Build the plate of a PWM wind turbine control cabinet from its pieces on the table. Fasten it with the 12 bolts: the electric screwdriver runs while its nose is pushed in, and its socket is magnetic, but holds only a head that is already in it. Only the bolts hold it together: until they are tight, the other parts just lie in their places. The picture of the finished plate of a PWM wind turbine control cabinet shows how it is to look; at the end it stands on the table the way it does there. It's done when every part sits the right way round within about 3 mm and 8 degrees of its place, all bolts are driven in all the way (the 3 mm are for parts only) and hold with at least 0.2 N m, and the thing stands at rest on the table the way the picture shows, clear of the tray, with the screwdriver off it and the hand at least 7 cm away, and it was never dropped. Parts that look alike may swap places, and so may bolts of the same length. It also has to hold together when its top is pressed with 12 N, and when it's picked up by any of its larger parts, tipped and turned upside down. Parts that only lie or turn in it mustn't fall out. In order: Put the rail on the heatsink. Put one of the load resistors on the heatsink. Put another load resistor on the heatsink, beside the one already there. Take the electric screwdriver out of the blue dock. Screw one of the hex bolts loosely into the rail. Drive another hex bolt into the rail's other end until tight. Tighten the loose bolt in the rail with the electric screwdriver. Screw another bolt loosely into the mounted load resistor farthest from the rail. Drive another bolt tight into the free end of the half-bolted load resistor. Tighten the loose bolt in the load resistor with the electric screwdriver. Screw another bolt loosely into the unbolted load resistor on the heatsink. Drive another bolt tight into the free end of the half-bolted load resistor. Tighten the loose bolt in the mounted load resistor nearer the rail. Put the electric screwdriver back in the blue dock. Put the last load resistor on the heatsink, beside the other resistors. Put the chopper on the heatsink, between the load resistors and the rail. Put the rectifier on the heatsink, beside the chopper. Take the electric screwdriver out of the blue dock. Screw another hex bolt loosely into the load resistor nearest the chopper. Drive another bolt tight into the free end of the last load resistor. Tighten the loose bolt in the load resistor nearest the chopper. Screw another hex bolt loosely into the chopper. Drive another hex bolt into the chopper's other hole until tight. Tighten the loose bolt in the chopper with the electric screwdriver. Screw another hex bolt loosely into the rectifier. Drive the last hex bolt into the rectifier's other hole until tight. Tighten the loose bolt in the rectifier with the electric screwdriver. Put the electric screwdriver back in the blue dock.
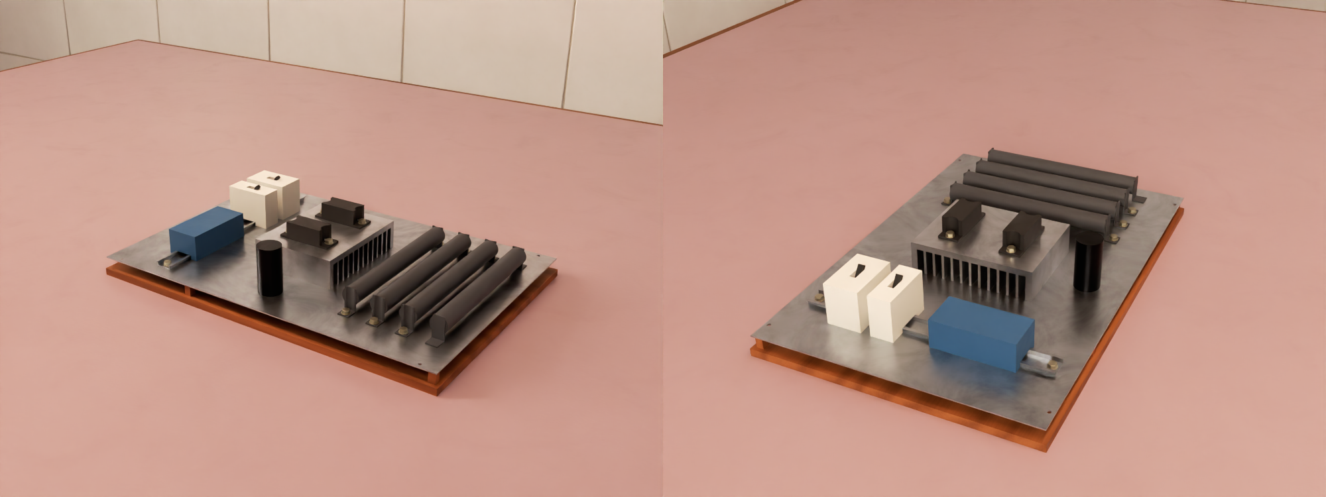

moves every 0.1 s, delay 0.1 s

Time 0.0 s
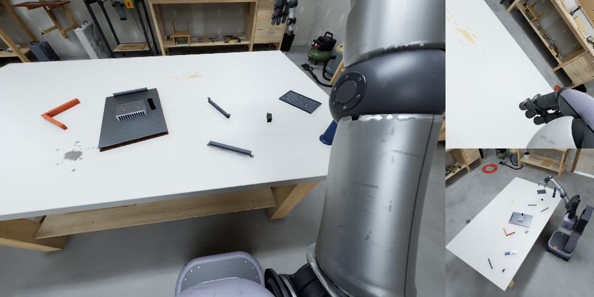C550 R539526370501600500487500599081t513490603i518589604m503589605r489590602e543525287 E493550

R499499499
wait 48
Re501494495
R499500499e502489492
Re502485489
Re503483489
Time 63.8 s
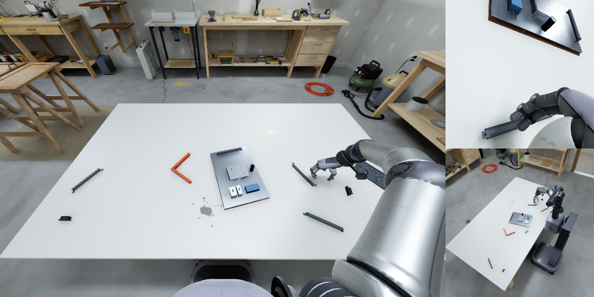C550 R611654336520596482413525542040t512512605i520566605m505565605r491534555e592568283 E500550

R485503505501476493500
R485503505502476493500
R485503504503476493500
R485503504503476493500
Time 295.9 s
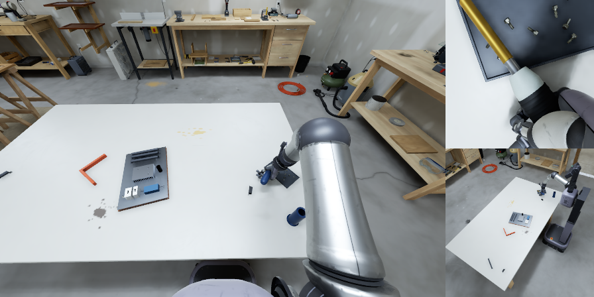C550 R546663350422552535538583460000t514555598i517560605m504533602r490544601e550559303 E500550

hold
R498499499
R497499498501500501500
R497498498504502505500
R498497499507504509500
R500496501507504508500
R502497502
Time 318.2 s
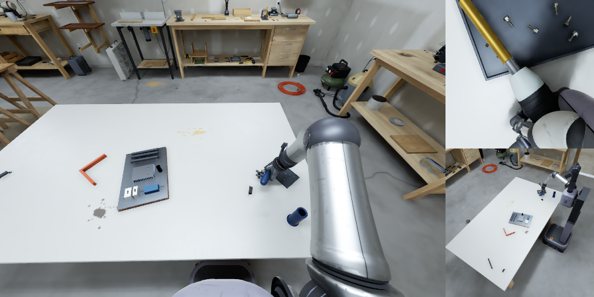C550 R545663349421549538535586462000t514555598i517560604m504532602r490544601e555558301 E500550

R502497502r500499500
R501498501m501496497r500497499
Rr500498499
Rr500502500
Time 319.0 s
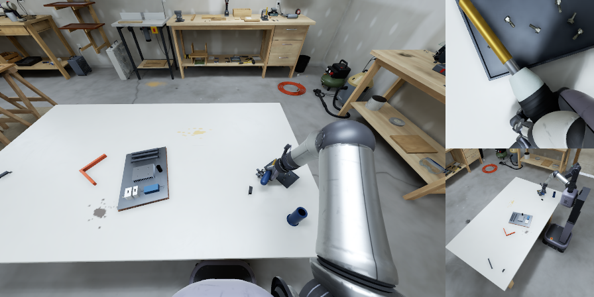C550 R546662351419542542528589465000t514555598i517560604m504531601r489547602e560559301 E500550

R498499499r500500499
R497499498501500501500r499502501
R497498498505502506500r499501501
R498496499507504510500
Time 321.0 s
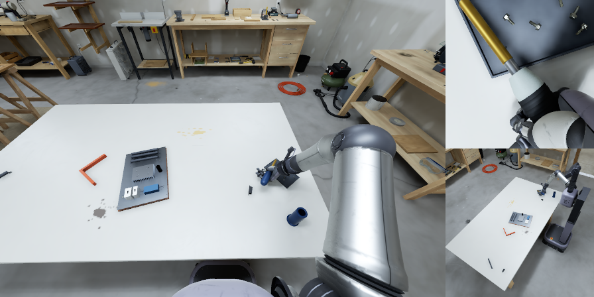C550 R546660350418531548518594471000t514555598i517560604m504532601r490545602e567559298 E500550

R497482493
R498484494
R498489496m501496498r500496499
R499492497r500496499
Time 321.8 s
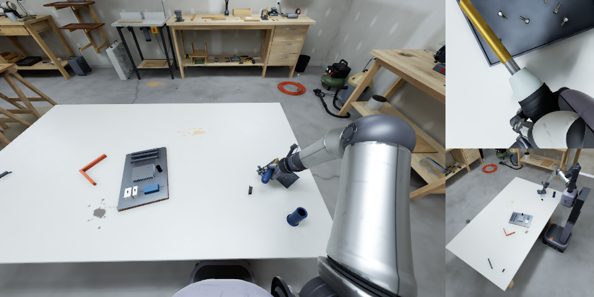C550 R545652349420531551516593468000t514555598i517560604m504531601r490545601e566552295 E500550

R506482503490519505500m500497499r500498499
R508486504489521506500r500496498
R509489505488522506500r500496498
R510490506488522507500r500498499
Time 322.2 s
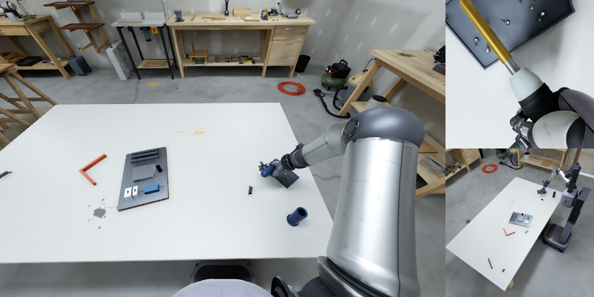C550 R548647350430533563503590456000t514555598i517560604m504532602r490545601e564547294 E500550

R510491506489522507500t503514491m501496497r500501501
R510491506489522507500
R510491506489522507500r500502501
R510491507488522507500
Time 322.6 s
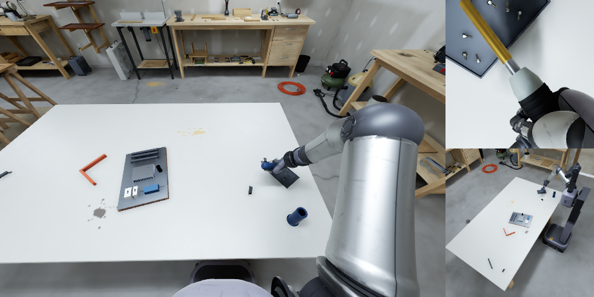C550 R552645353444537574484583447000t514555598i517560604m504531601r490545601e562546294 E500550

R509491507489522508500
R509491507490522509500r500499499
R509491507492522510500r500498499
R509492507494522511500
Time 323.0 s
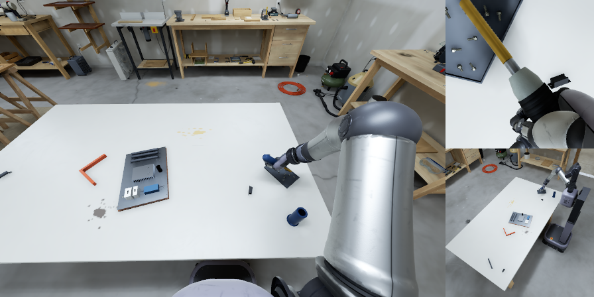C550 R555643355459542581463574444000t514555598i517560604m504531601r490545601e561545294 E500550

R510492507495522512500r500498500
R510493507496522513500r500500501
R510493507496522513500r500502501
R510493507496522513500r500504501
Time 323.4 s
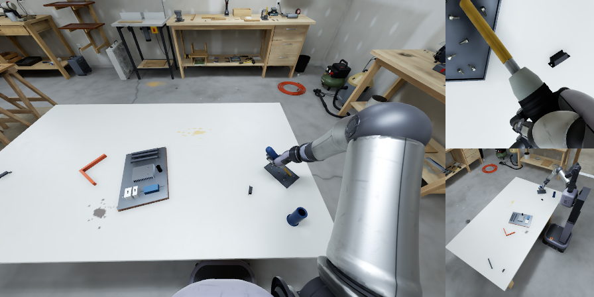C550 R559641358474542587440564452000t514555598i517560604m504531601r490544601e563545293 E500550

R510492507496522513500e514500494
R510491507496522513500r500499499
R510491507496522513500m500497499r501496498
R510491507496522513500
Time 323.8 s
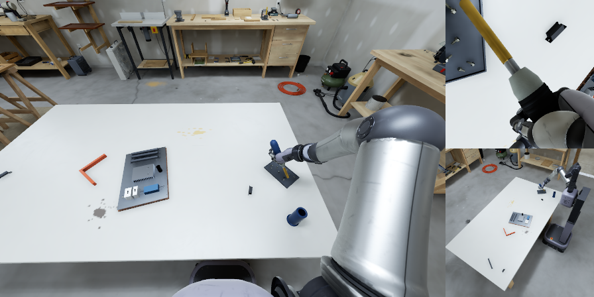C550 R563639361490543590422552466000t514555598i517560604m504531601r490546601e567545292 E500550

R508492506496519512500
R507493505497516510500r500500501
R504495503498511507500r499501501
R502496501
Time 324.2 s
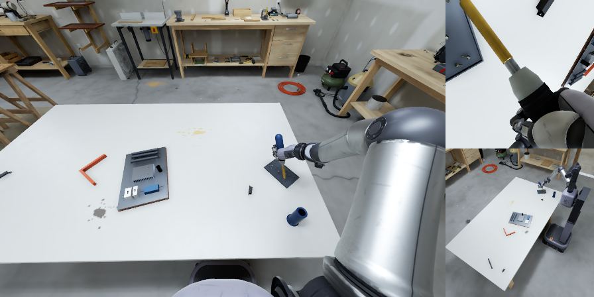C550 R567637363503546589410541482000t514555598i517560604m504532602r490544601e570545290 E500550

Rr499502501
hold
R499498499499501500500i500493499
hold
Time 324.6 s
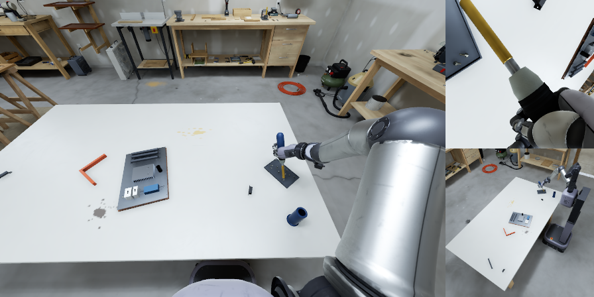C550 R567637364505546589409538485000t514555598i517560604m504532602r489546602e570545290 E500550

Rt502514491
hold
hold
hold
hold
hold
hold
hold
Rm501496497
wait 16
Ri499492498 B500502500
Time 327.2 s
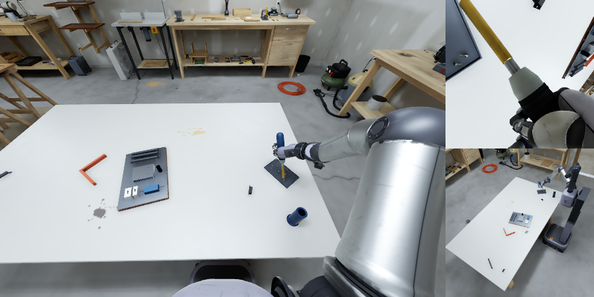C550 R567637364506547588409538486000t514556598i518560605m504531601r489546602e570544290 E500550

Rt503514491 B500512500
B499527500
Rm500497499 B499536500
B499534500
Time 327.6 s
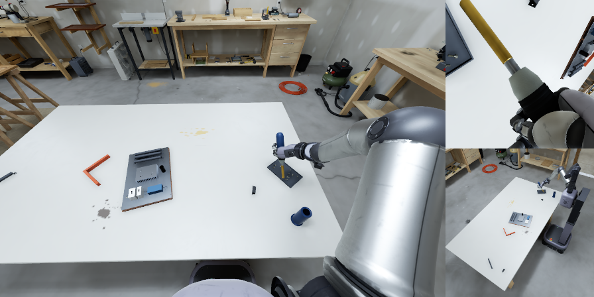C550 R566637364506547588409538486000t514555598i517560604m504531601r489546602e570544290 E500550

B499522500
hold
hold
hold
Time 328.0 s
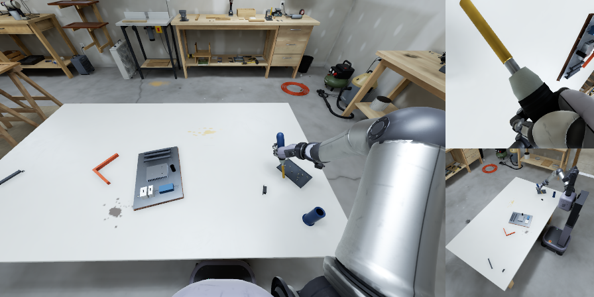C550 R568636364506547588409539486000t514555598i517560604m504532602r489546602e571544290 E500550

hold
hold
hold
hold
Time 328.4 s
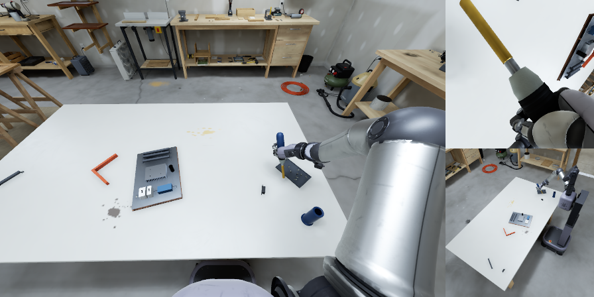C550 R567637364506547588409539486000t514555598i517560604m504532602r489546602e571544290 E500550

hold
hold
hold
hold
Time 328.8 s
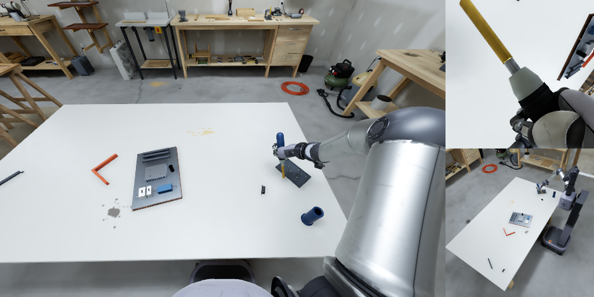C550 R567637364506547588409538486000t514555598i517560604m504532602r489546602e570544290 E500550

hold
Ri500493499
Rt503513491
hold
Rt502513492m501496497
R501498500500502500500t502512493
R503498501500505500500
R507499503500509500500t502514491
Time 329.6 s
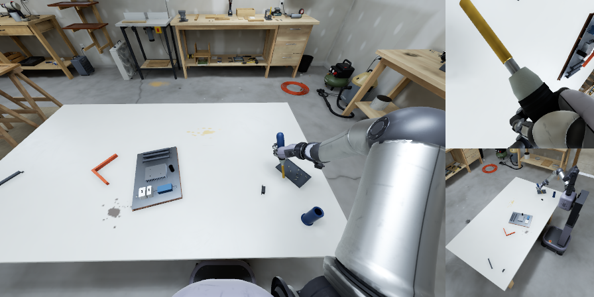C550 R568637364507547588409538487000t514555598i518560605m504531601r489546602e570544290 E500550

R512499505500514500500
R516499508500518500500
R519499509500521500500t503514491
R520499510500521499500
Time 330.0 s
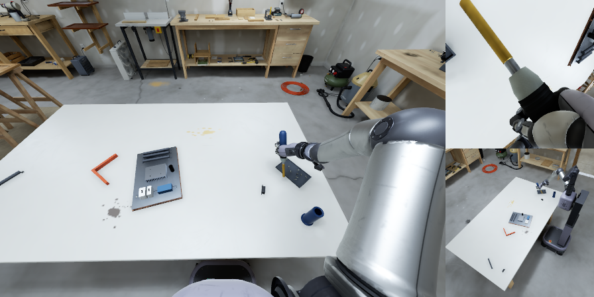C550 R572637366520546586408538501000t514556598i518560605m504531601r489546602e571544289 E500550

R519499509500521500500
R517498508499519500500
R513498506499516500500
R509498504500511500500i499492498
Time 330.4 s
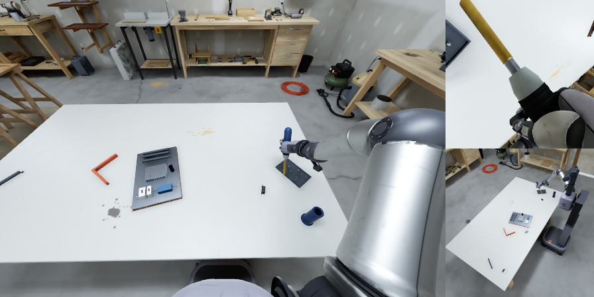C550 R579637369539546580410539521000t514556598i518560605m504531601r489546602e571545289 E500550

R505499502
R502499500500503500500
hold
R499498499
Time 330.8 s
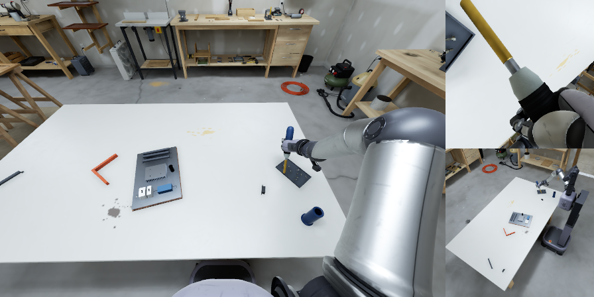C550 R581637370545546577412539528000t514556598i517560604m504531601r489546602e570545290 E500550

hold
hold
hold
hold
Rm500497499
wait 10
R499498499
R500498499501500500500i500493499
R502498501503500500500t502513492
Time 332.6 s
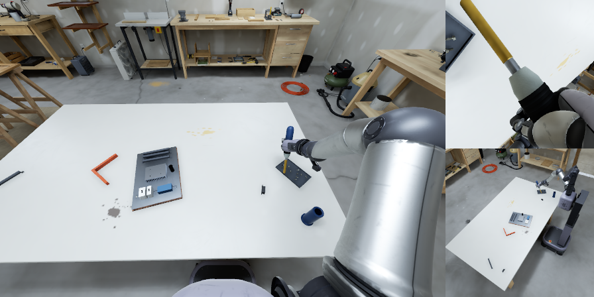C550 R581637370545546576412539528000t514556598i517560604m504532602r489546602e569545290 E500550

R506499504507500500500
R510499508512501501500
R515499512516501501500t503514491m501496497r500501500
R519498514519501501500
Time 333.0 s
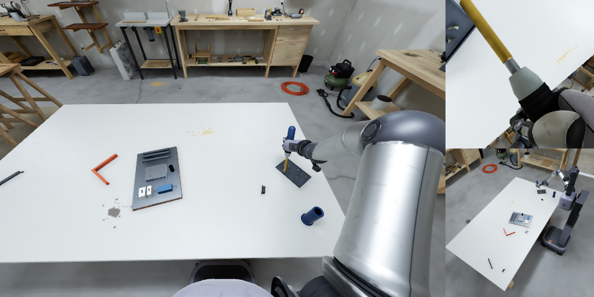C550 R583637372545540580412536532000t514555598i518560605m504532602r489546602e570547291 E500550

R521498515521501501500t502514491r501499499
R521498515522501501500r501498499
R520498515521501501500i499492498r501497499
R517499512518501501500r500497499
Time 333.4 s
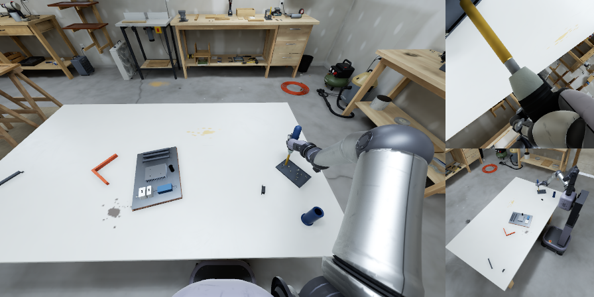C550 R590636378545521586412527540000t514556598i518560605m504531601r490545601e574555293 E500550

R512499509514500500500m500496498r500499500
R508499505509500500500r499501501
R503498502505500500500r500503501
Rt503513491m500497498
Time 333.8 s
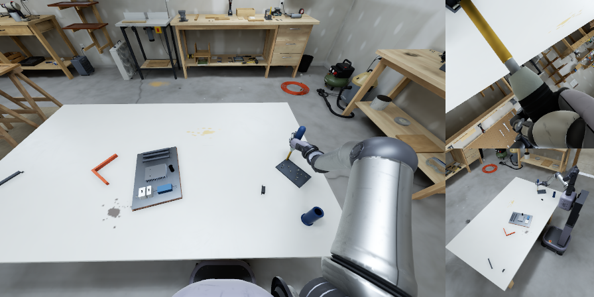C550 R594636381546508589412520543000t514556598i517560604m504532601r490545601e577564294 E500550

hold
Rt502513492r500498499
Rt502512493m500497499r500497499
hold
R499498499t503514491r500500501
Rm501496497r500502501
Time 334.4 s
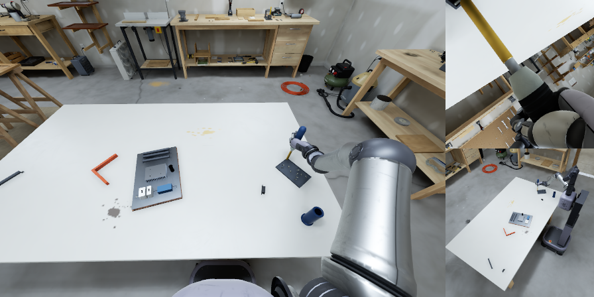C550 R595636381546507589412519544000t514555599i517560604m504532602r490544601e577565294 E500550

Rr500503501
Rr499503501
Rm501496498r500500499
Rt502513492r500498499
hold
R499499499r500497499
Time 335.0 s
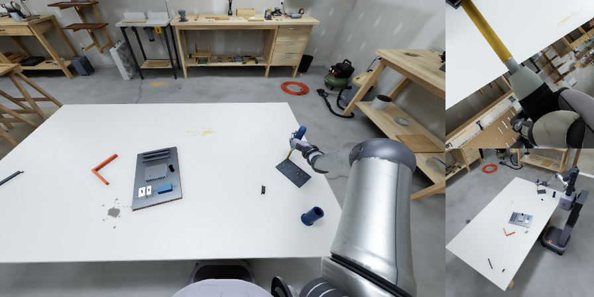C550 R595636381546507589412520544000t514555598i517560604m504531601r490545601e577565294 E500550

R499500500t502514491
R499501500t503514491r500501500
R499501500r500503501
R500501500r500502501
Rr500498499
